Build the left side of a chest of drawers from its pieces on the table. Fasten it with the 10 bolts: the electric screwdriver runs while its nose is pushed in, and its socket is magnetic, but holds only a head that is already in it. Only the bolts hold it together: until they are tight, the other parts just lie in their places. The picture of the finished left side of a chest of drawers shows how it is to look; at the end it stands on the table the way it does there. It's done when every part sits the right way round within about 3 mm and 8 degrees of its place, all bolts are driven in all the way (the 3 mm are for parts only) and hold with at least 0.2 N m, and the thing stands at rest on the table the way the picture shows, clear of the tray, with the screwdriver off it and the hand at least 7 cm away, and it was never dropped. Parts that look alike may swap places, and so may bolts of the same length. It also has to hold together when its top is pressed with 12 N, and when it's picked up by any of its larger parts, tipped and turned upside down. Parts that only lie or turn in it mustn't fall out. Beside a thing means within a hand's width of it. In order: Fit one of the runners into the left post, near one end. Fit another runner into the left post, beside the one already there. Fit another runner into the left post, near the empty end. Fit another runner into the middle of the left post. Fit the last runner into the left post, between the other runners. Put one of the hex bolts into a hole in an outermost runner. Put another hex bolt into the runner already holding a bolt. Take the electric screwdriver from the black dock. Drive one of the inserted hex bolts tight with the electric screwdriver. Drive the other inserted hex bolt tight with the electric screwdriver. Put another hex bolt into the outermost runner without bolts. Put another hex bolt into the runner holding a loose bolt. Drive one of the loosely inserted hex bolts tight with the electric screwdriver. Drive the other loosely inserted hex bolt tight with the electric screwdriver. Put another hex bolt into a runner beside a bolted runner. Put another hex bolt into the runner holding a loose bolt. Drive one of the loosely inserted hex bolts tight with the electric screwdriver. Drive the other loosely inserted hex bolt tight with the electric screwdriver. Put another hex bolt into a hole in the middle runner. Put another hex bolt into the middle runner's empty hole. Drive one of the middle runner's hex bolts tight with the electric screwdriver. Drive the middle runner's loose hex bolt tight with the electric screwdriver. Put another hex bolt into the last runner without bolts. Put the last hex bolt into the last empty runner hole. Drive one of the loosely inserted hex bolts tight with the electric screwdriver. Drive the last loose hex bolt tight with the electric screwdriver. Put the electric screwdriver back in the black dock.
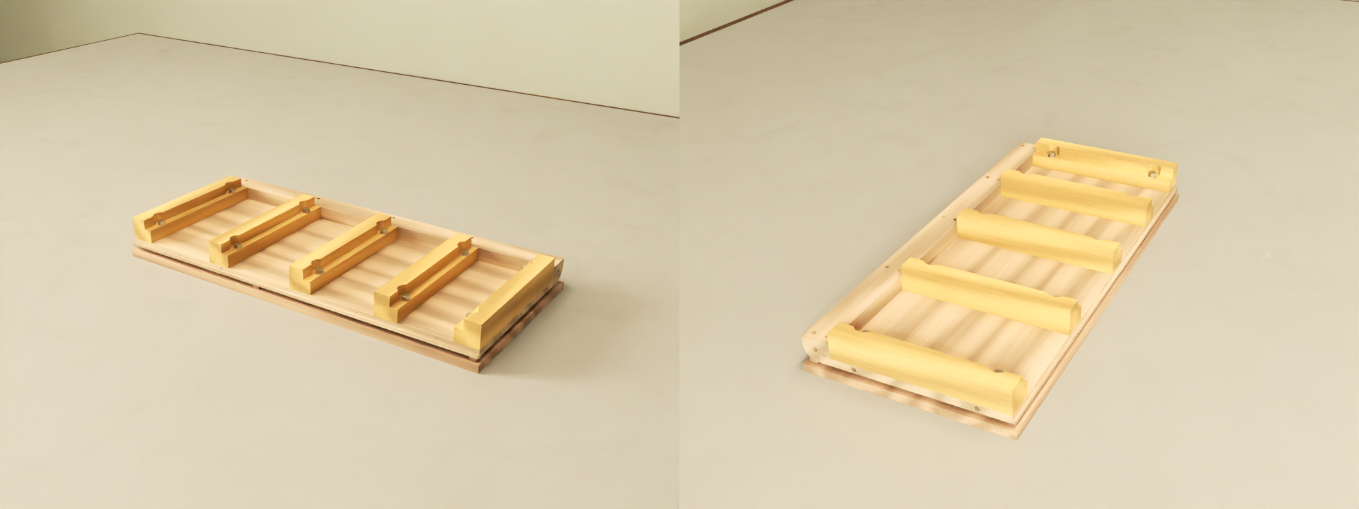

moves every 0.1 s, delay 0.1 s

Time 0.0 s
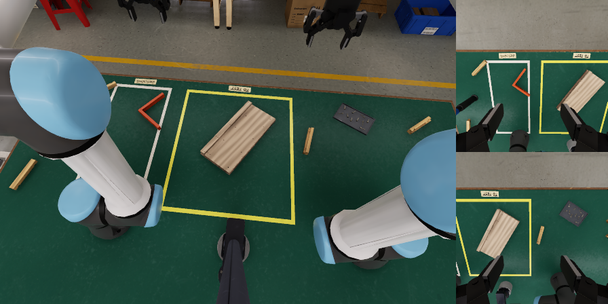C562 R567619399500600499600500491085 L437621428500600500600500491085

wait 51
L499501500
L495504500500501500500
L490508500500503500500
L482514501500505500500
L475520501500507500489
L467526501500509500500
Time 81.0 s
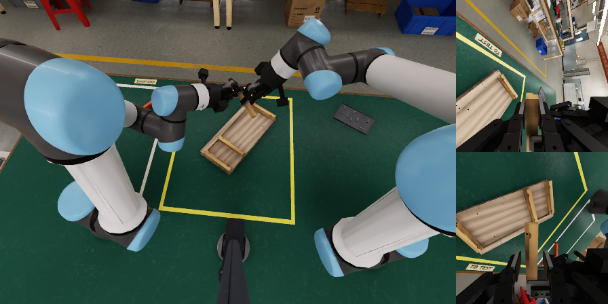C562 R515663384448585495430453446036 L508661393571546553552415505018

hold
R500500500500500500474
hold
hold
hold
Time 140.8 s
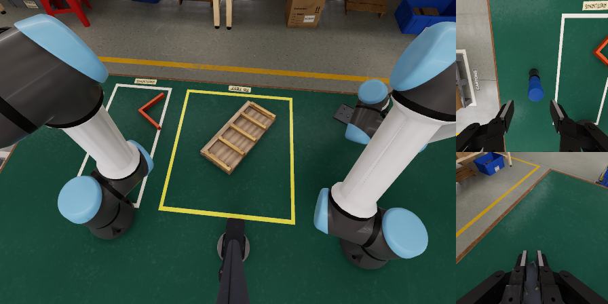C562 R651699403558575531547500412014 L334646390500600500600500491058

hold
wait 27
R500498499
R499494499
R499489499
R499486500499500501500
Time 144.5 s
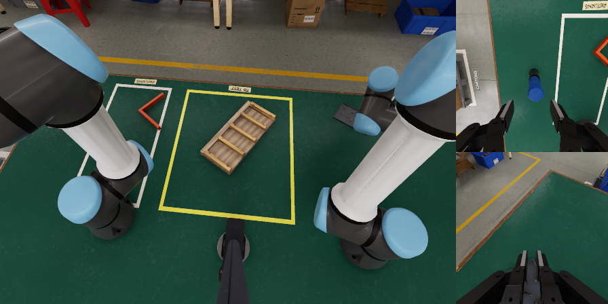C562 R651690403550582526549497413014 L334646390500600500600500491058

R497502501489496514500
R497503502489496514500
R498504503489496514500
R498505502489495515500
R498504502489496515500
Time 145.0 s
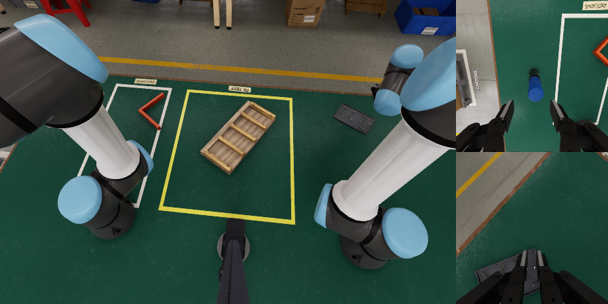C562 R649692404526596510557493418014 L334646390500600500600500491058

R498503502488496514500
R498503501488496514500
R498504501489496514500
R498504502489496515495
R498504502488496515500
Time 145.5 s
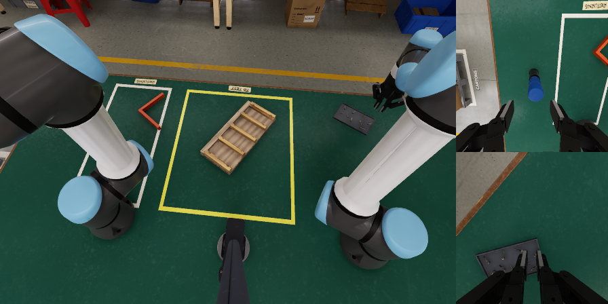C562 R648694405500599489565492425014 L334646390500600500600500491058

R498504502488496514500
R498504501489496514500
R498503501489496515500
R498503502488496515500
R498505502488496515500
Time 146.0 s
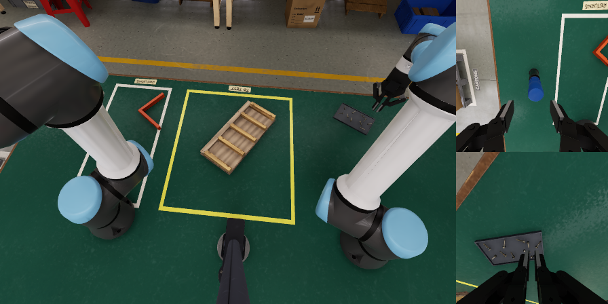C562 R646695405476592467573495432008 L334646390500600500600500491058

R498506502489496514500
R498506502490496513500
R499507501491497510500
R500508500493498508500
R500506500496499505500
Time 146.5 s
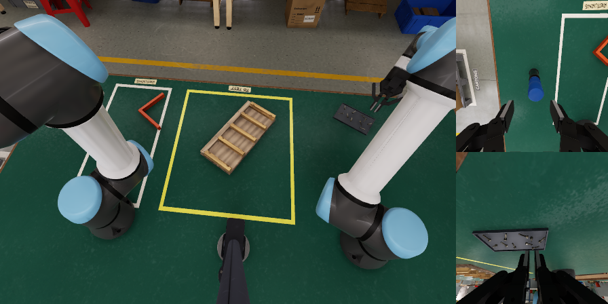C562 R646698406460576449578499437008 L334646390500600500600500491058

R500505500498499502500
R500503501
hold
R500500500
hold
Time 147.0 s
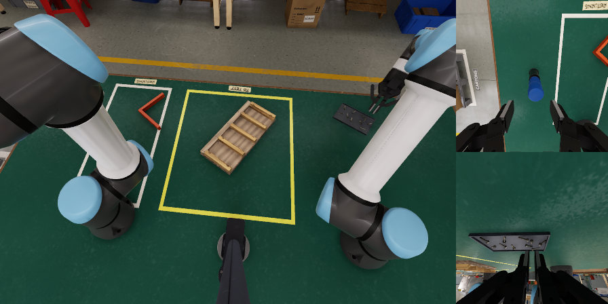C562 R645700406458574447579500438008 L334646390500600500600500491058

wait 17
R499501498
R497502496
R494505493
R491507490
R490508489
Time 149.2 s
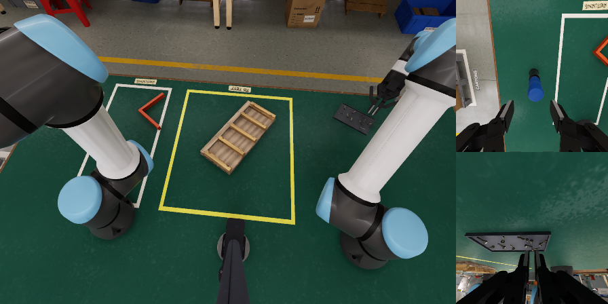C562 R644701404458574447579500438008 L334646390500600500600500491058

R492508491
R496506494
R499504498
R500502500
hold
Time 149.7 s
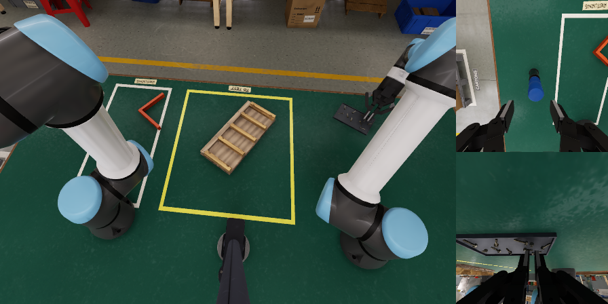C562 R641705401458574447579500438008 L334646390500600500600500491058

hold
R500500500
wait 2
R500501500
R500502500
R500503500
R500504501
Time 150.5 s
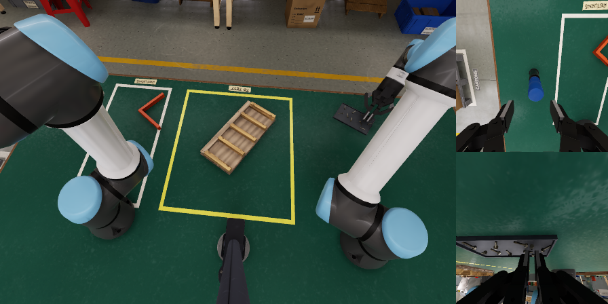C562 R641706401458574447579500438008 L334646390500600500600500491058

R500504501
R500503500
R500503500
R500500500
hold
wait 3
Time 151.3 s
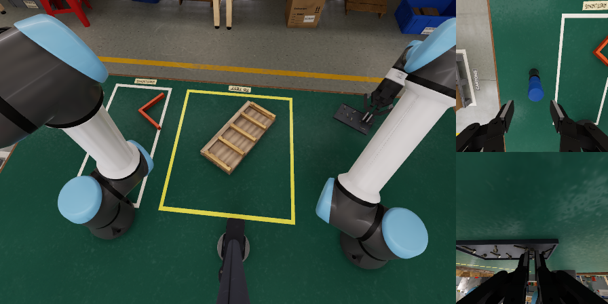C562 R641707401458574447579500438008 L334646390500600500600500491058

hold
hold
hold
R500501500500500500492
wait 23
R500499500
R500497500
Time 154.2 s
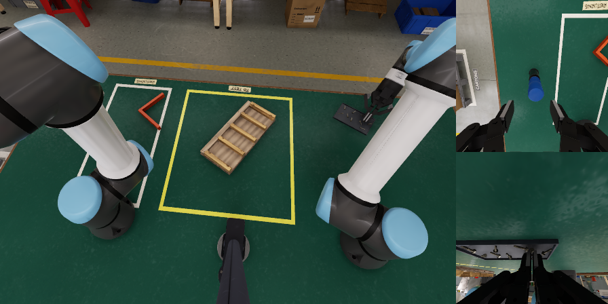C562 R641707401458574447579500438002 L334646390500600500600500491058

R500492500
R499488500
R493487500502500499500
R485487501504500497500
R475489502507500494500
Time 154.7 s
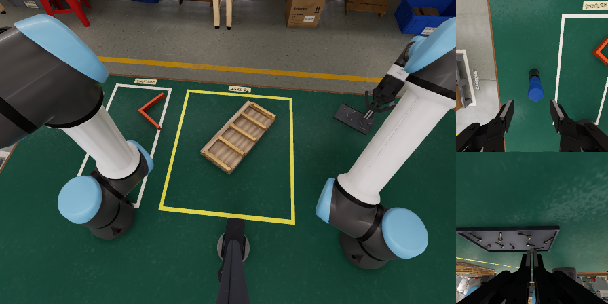C562 R638701401460576449579500438002 L334646390500600500600500491058

R465491504509500492500
R457495504512500491500
R451497504514500490500
R449497504515500489500
R447496504515500488500
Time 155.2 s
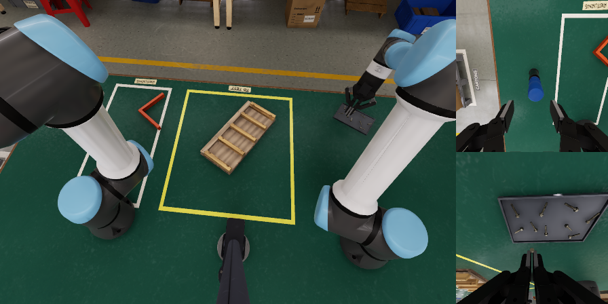C562 R614698403475591467579500439002 L334646390500600500600500491058

R449497503515500489500
R449498503515500489500
R451499504515500489500
R451499505515500489500
R451498505515500489500
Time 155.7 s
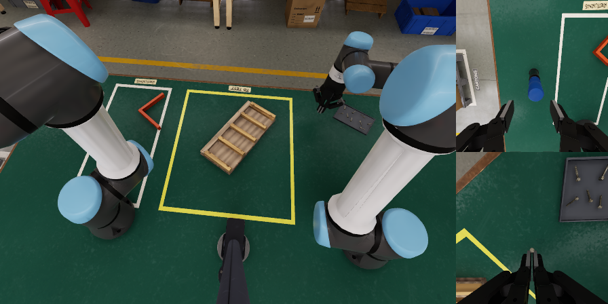C562 R586697405496600494579500439002 L334646390500600500600500491058

R450498505515499489500
R450498505514499489500
R448498505514500489500
R449498504515500489500
R450498504515499489500
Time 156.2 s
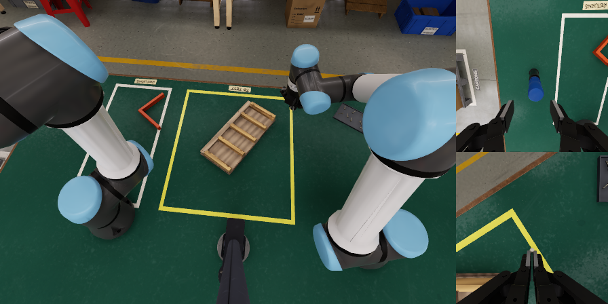C562 R558696407517596521579499439002 L334646390500600500600500491058

R449499504515499489500
R448498504515500489500
R450498505514500489500
R453500506513499490500
R462504505510499492500
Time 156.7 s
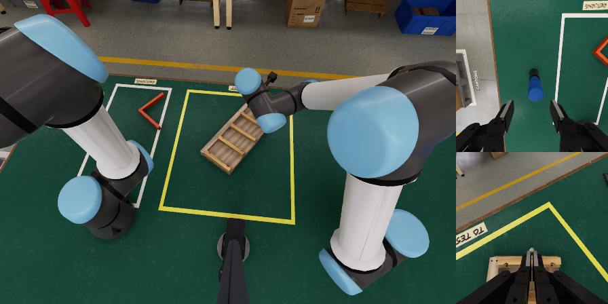C562 R531695409535582545580499440002 L334646390499600500600501491058

R471507503508500494500
R482509502506500496500
R491510502503499498500
R496509501
R500507500
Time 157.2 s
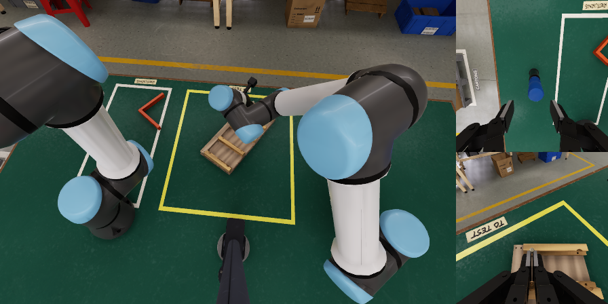C562 R522699410540576552580499440002 L334646390500600500600500491058

R501504500
hold
hold
R500500500
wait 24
R500502500
R500503501
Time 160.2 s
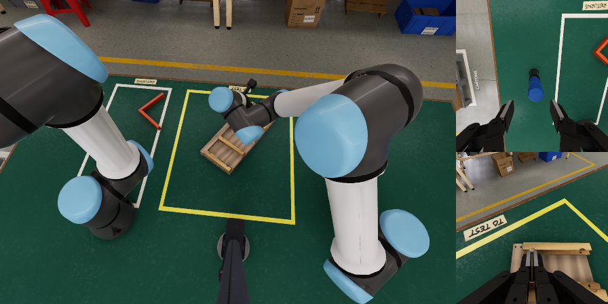C562 R522701410539576552580499440002 L334646390500600500600500491058

R501504501
R501503500
R501504499
R500504500
hold
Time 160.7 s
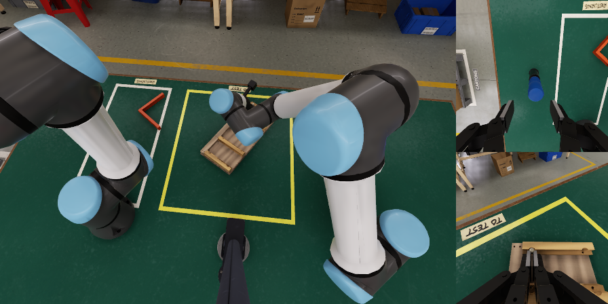C562 R522703410539576552580499440002 L334646390500600500600500491058

hold
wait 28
R500500500500500500514
R500500500500500500503
hold
hold
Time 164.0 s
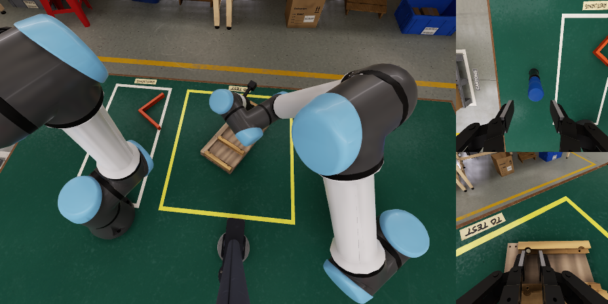C562 R522703410539576552580499440009 L334646390500600500600500491058

R499500500
hold
R498499499
R498497497
R497494497
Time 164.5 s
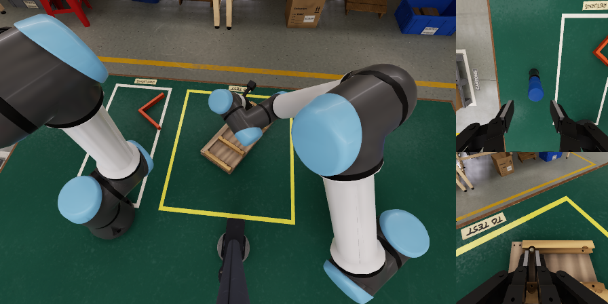C562 R521702410539576552580499440008 L334646390500600500600500491058

R497488497
R498482497
R500479497500499500500
R504480498500496500500
R509484499500492500500
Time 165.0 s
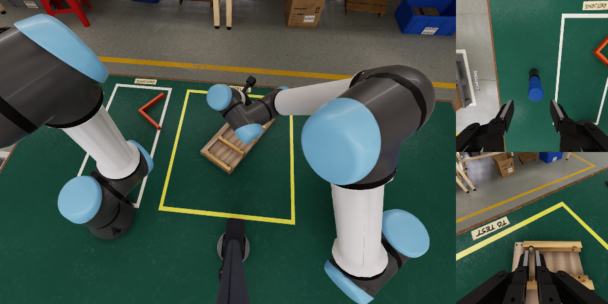C562 R521693408538576553582499443008 L334646390500600500600500491058

R514489499500489500500
R518495500500486500500
R521499501500483500500
R524502501500482500500
R525502500501482500500
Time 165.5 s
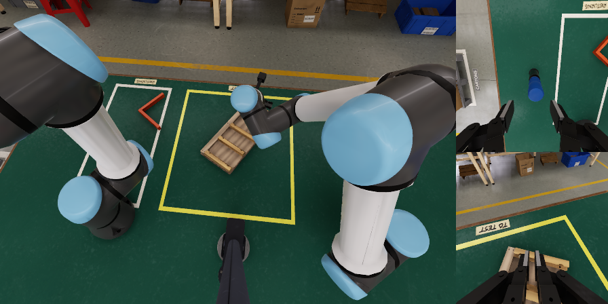C562 R531691408521576561595500468008 L334646390500600500600500491058

R526503500501481500500
R525502501500481500500
R525502501500482500500
R524503501500482500500
R525504501500481500500
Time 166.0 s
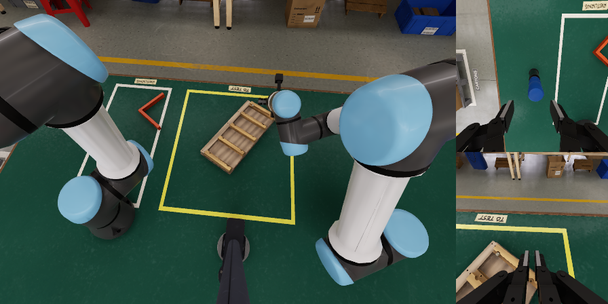C562 R545692409498576565600500503008 L334646390500600500600500491058

R525503501500481500500
R524501501500481501500
R524501502500482501500
R525502501500482500500
R526502500500481500500
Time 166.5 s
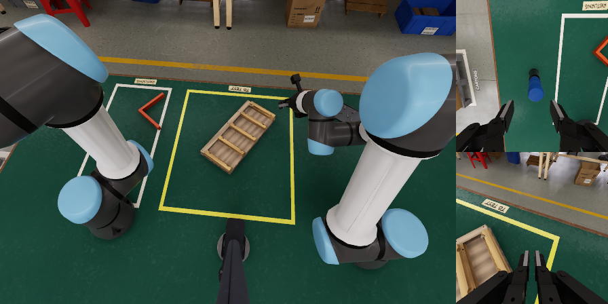C562 R559693409475575561593501538008 L334646390500600500600500491058

R525502500500481501500
R525503499499481501500
R525502500500481500500
R526501501500481500500
R526502500499481500500
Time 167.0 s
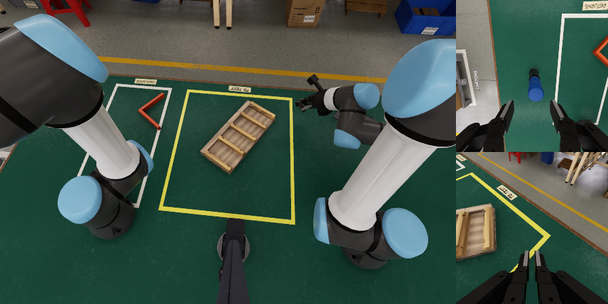C562 R573694409454574548573501568008 L334646390500600500600500491058

R526502499499481500500
R526501499500481500500
R525500499500481499500
R525500499500481499500
R525501499499481499500
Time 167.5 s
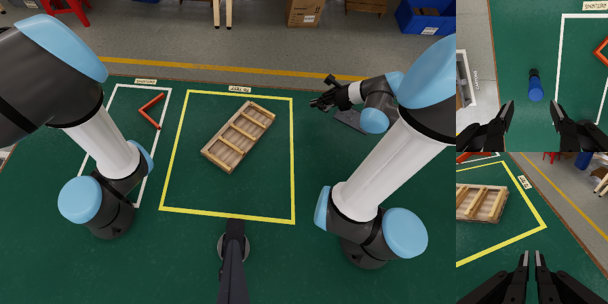C562 R587694409439574530545501590008 L334646390500600500600500491058

R525502499499482500500
R526502498499481500500
R526502498499481499500
R525502499500481499500
R523503500500482500500
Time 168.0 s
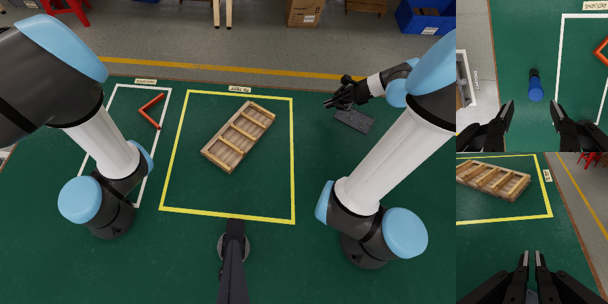C562 R601695408433574507511500599008 L334646390500600500600500491058

R522503500499483500500
R518505500499486499500
R512507500500490499500
R507507500500494500500
R504505501
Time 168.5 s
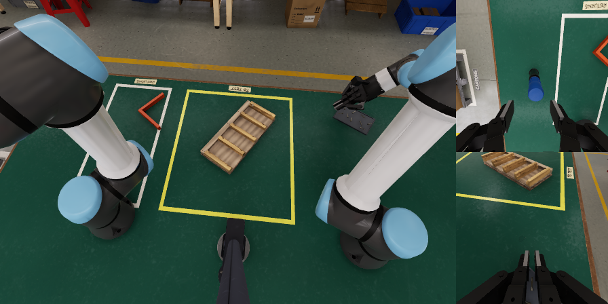C562 R609697409433574493489500599008 L334646390500600500600500491058

R501503501499499499500
R500501500
R500500500
hold
hold
hold
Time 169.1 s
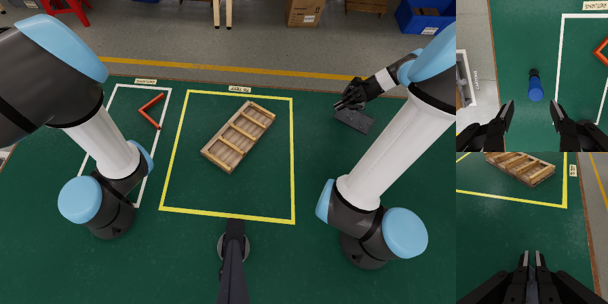C562 R610698409433574491488501599008 L334646390500600500600500491058

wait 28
R502502500
R506504500500501500500
R511507500500502500500
R514510501500503500500
R514511501500503500500
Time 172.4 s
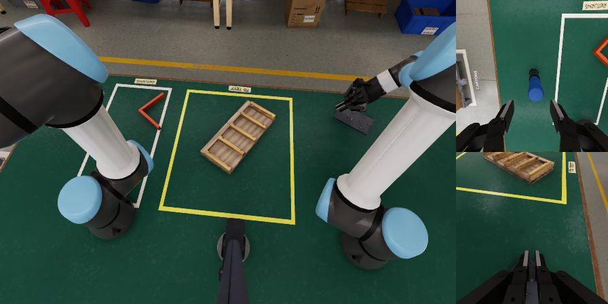C562 R614701409433574493491501600008 L334646390500600500600500491058

R512511501500503500500
R508508500
R504505500
R501503500
hold
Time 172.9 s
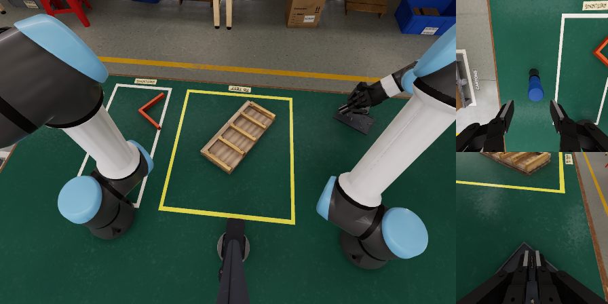C562 R618705409433574495493501600008 L334646390500600500600500491058

hold
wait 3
R500501500
R500503500
R500504500
R500503500
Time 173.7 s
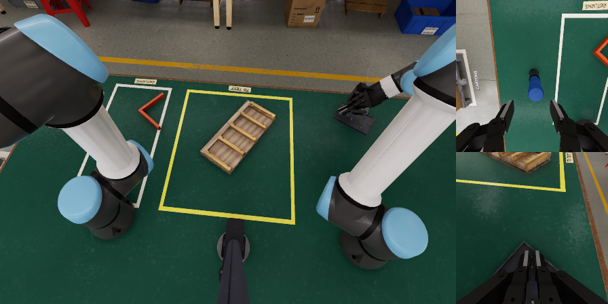C562 R618706409433574495493501600008 L334646390500600500600500491058

R500503500
R500503500
R500504500
R500500500
hold
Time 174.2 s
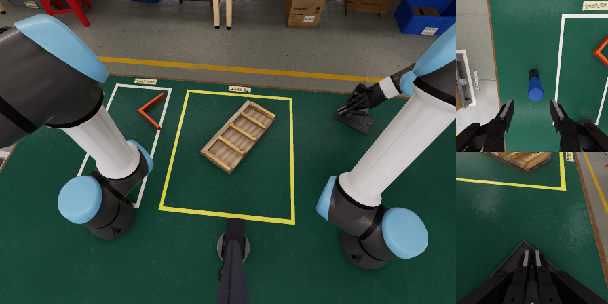C562 R618707409433574495493501600008 L334646390500600500600500491058

hold
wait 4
R500501500
R500502500500500500492
hold
hold
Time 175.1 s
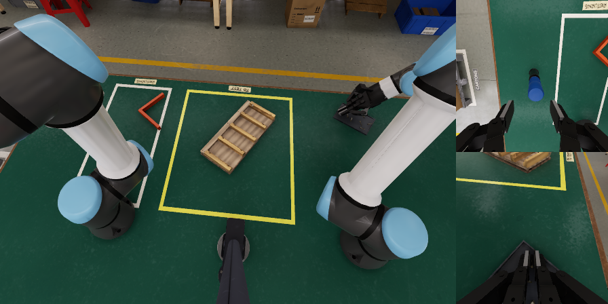C562 R618707409433574495493501600002 L334646390500600500600500491058

hold
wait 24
R500499499
R500496499
R499491500
R498487500501499499500
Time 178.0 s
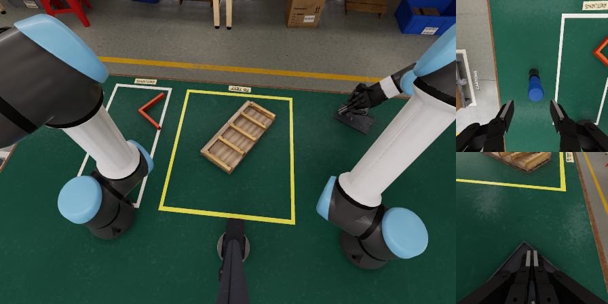C562 R618705409433574495493501600002 L334646390500600500600500491058

R494485499502498497500
R490487498502497495500
R483489498504496492500
R477493497506494489500
R472497496507493487500
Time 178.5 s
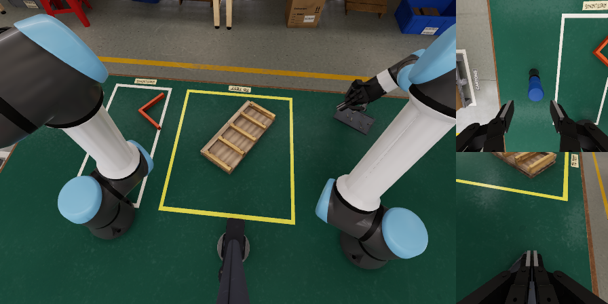C562 R610698408443582496486495599002 L334646390500600500600500491058

R470500496507493486500
R469500496508493485500
R471499496508492485500
R471499496508492485500
R471499497508493485500
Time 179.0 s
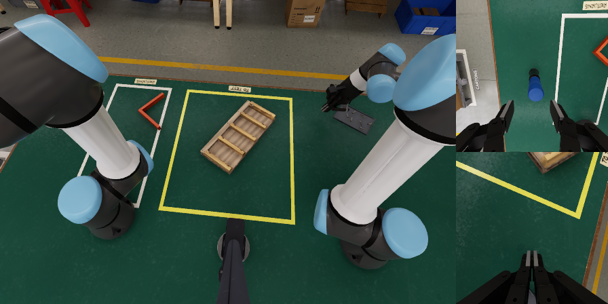C562 R594698405467595502469487594002 L334646390500600500600500491058

R470498497508492485500
R471498496508492486500
R470498495508492486500
R470498495508492485500
R469499495508492485500
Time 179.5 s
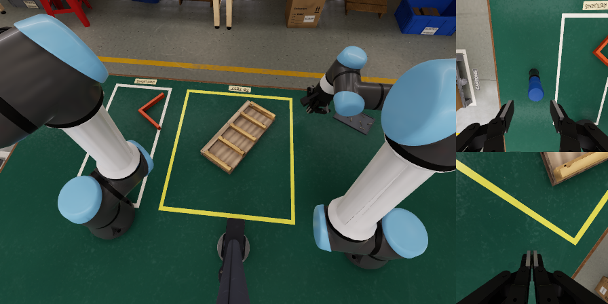C562 R577698403494599514451484586002 L334646390500600500600500491058

R470499495508493486500
R471499496508493486500
R470498496508492485500
R470497496508492485500
R469498496508492485500
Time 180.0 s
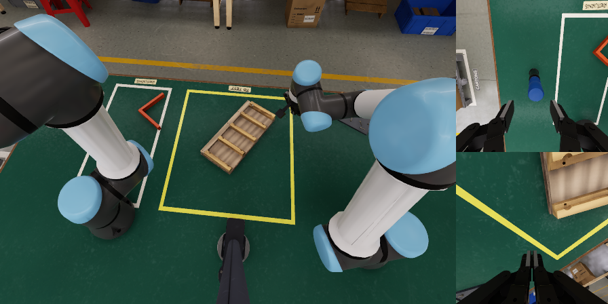C562 R561696400518594530435488575002 L334646390500600500600500491058

R469498496508492486500
R468498495508492485500
R470498496507493486500
R474500497506494487500
R479504498506494490500
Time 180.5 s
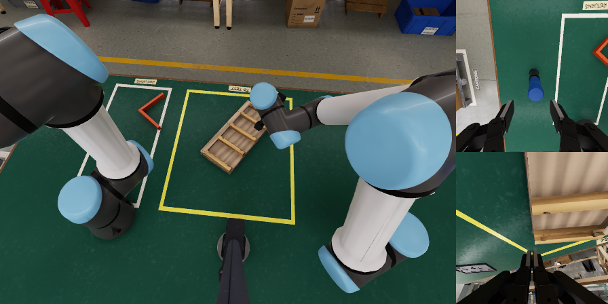C562 R545695398536581546423497564002 L334646390500600500600500491058

R484508498505495492500
R490510499503497495500
R495510500
R498509500
R500507500
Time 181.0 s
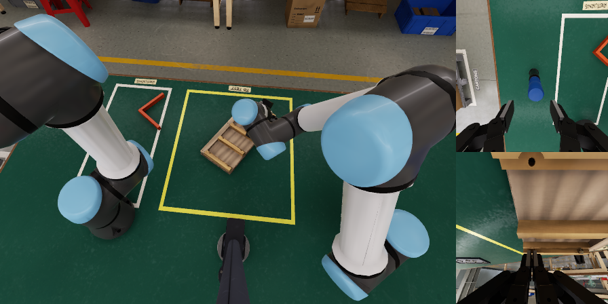C562 R539700398539576552420501560002 L334646390500600500600500491058

hold
hold
hold
R500500500
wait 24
R500502499
R499504499
R499505500
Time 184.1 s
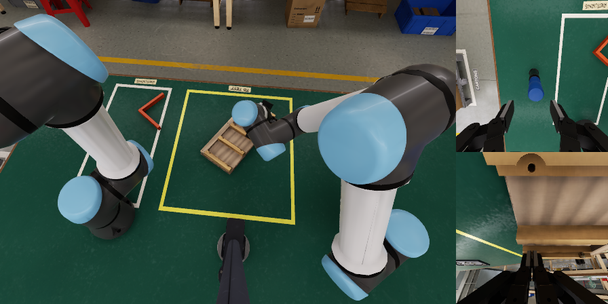C562 R540702397539576552420500560002 L334646390500600500600500491058

R500504500
R500500500
hold
hold
hold
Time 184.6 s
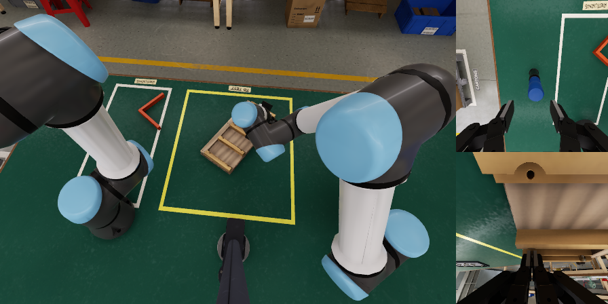C562 R539702397539576552420500560002 L334646390500600500600500491058

hold
hold
hold
hold
hold
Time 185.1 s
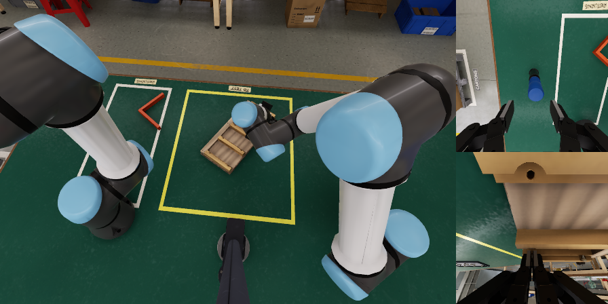C562 R539702397539576552420500560002 L334646390500600500600500491058

hold
hold
hold
hold
hold
